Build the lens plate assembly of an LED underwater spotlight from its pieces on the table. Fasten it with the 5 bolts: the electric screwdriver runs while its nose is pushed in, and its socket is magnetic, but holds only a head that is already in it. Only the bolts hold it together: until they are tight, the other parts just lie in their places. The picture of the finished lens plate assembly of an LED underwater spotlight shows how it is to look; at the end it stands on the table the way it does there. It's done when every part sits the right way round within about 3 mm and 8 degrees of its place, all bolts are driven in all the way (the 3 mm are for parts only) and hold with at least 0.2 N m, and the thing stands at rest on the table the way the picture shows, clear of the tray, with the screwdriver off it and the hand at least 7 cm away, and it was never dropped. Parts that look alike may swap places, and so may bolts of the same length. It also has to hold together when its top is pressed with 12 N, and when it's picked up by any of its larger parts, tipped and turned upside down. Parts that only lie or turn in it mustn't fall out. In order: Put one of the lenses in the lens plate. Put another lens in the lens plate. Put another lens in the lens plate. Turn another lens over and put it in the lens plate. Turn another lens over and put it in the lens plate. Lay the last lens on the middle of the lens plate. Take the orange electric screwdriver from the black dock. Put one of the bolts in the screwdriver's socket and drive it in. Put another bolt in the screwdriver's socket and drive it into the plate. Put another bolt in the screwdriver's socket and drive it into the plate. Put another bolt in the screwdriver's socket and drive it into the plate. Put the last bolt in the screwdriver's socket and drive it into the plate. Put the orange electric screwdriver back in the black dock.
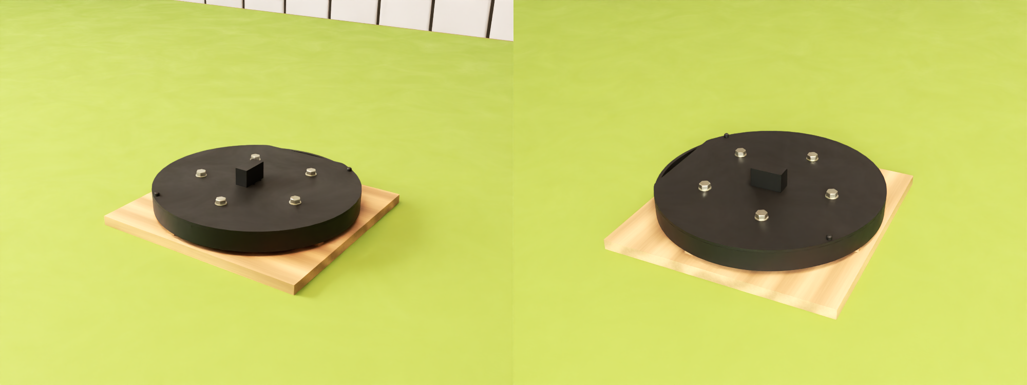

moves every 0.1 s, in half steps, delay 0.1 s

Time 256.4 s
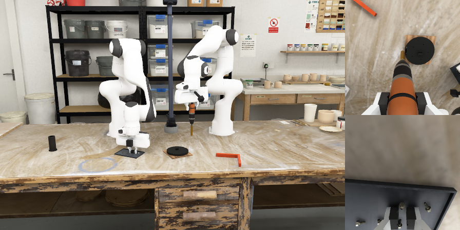C514 R443654645501600500594499466010e434505694 L527590646500600500411500455032e582490741

R500502498
hold
R500500500
hold
hold
hold
R500500498
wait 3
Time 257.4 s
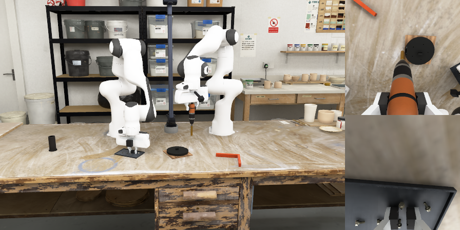C514 R443654645501600500594499466010e434505694 L527590646500600500411500455032e582490741

hold
hold
R500500500500500500490
hold
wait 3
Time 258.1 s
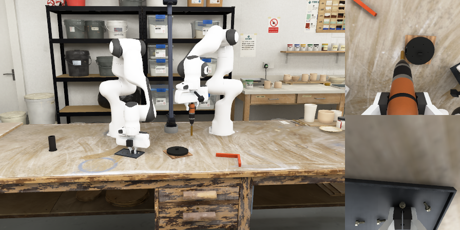C514 R443654645501600500594499466001e434505694 L527590646500600500411500455032e582490741

hold
hold
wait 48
R500494500
R500484500
